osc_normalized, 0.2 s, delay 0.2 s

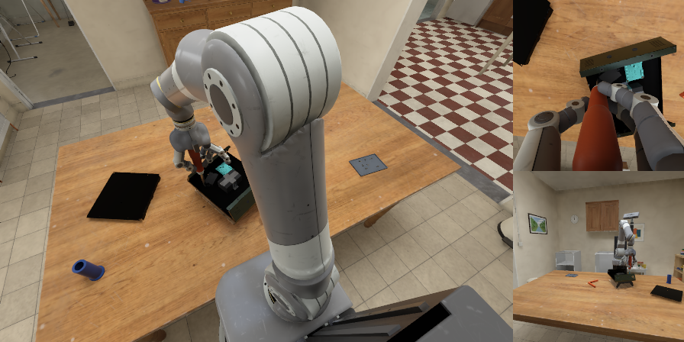R 516 106 213, 0 0 -100, 10 -100 0, 18, tips 0 -22 175, 30 7 178, 0 19 177, -30 94 176. Base. Camera 8 125 774, 56 -26 -79, -42 -91 0

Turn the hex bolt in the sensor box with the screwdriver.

[0.000, 0.000, 0.000, 0.000, 0.000, 0.000, 0.95, 0.000, 0.000, 0.000, 0.000, 0.000, 0.000, 0.000, 0.000, 0.000, 0.000, 0.000, 0.000, 0.000, 0.000, 0.000]
